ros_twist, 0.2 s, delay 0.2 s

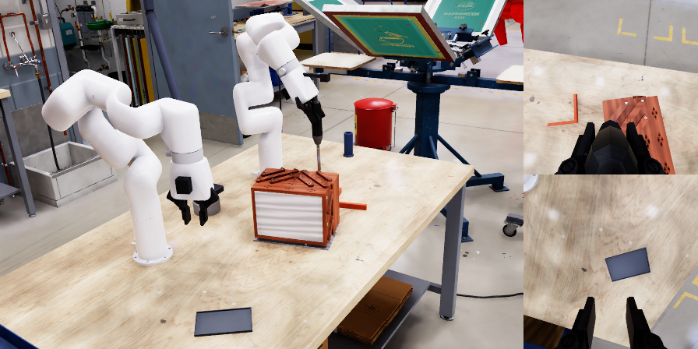R 400 -451 290, 0 0 -100, 92 40 0, 34. L 420 100 400, 51 9 -86, 16 -99 -1, 34. Camera 1299 -1315 907, -57 73 -39, 80 59 -7

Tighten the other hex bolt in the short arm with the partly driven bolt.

right_twist: {linear: {x: 0.000, y: 0.000, z: 0.000}, angular: {x: 0.00, y: 0.00, z: 0.00}}
right_gripper: {position: 0.034}
left_twist: {linear: {x: 0.000, y: 0.000, z: 0.000}, angular: {x: 0.00, y: 0.00, z: 0.00}}
left_gripper: {position: 0.000}
